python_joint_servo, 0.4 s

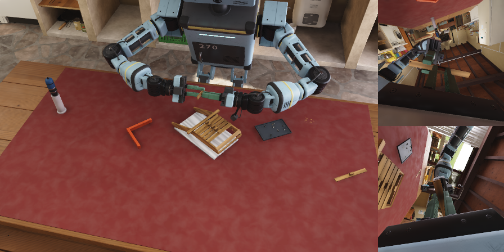R joints 96 47 -76 109 -20 30 -26, 478 -14 253, 0 100 0, -50 0 86, 15. L joints 99 43 -77 102 -16 34 -118, 510 10 269, -2 -100 3, 86 0 50, 19. Torso joints 373. Base. Camera 1556 206 1241, -65 -17 -74, -22 98 -3
right.servo_j([1.676, 0.816, -1.328, 1.908, -0.341, 0.518, -0.458])
right.gripper.move(0.015)
left.servo_j([1.730, 0.753, -1.336, 1.783, -0.282, 0.588, -2.067])
left.gripper.move(0.019)
torso.move(0.373)
base.move(0.000, 0.000, 0.000)

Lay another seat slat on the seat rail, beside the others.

right.servo_j([1.674, 0.815, -1.328, 1.908, -0.342, 0.519, -0.460])
right.gripper.move(0.009)
left.servo_j([1.729, 0.753, -1.336, 1.784, -0.282, 0.586, -2.068])
left.gripper.move(0.010)
